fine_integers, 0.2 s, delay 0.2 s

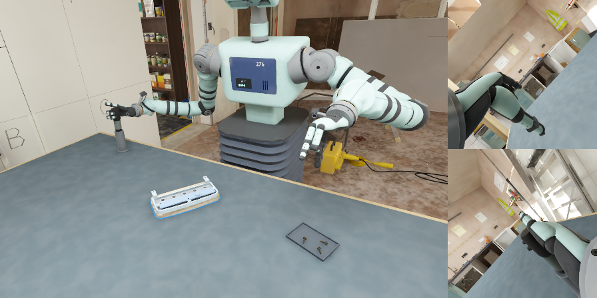R 349 -529 183, 86 50 1, 50 -86 1, 0, tips 57 79 66, 19 50 81, 4 48 81. L 521 339 272, 56 -9 -82, -81 14 -57, 59, tips 13 10 103, 13 -85 105, 5 -37 62. Base. Camera 1032 457 549, -75 -49 -44, -52 85 -4
34868,-52884,18302,-19148,-5263,-19364,0,5672,7937,6626,1863,4995,8086,363,4754,8079,52098,33912,27218,-17254,20422,-6334,5865,1253,1021,10329,1283,-8528,10503,497,-3679,6225,0,0,0

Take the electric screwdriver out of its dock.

34800,-53308,18895,-18974,-4949,-19402,0,5402,8055,6684,1850,4529,7485,454,4350,7393,51916,34276,25423,-16859,21267,-6133,4067,1266,-512,10599,1286,-7428,10698,497,-3679,6025,-3,12,1
